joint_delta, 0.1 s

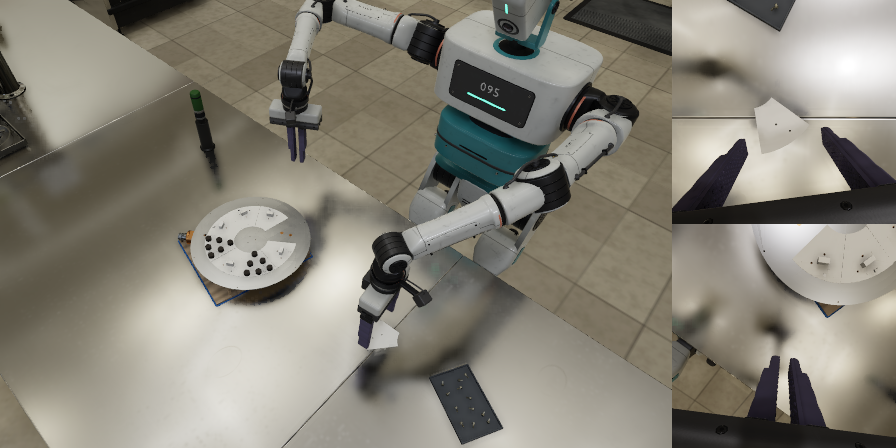R joints 118 74 -122 111 -85 83 4, 400 -381 128, 0 0 -100, 51 -86 0, 13. L joints 96 2 -127 41 -57 70 131, 621 94 65, 2 -1 -100, 99 16 2, 100. Torso joints 320. Base. Camera 1085 381 1025, -49 -44 -76, -68 73 1

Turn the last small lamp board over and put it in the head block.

R500499500499501500499500 L461486523454464510497500 B500500500
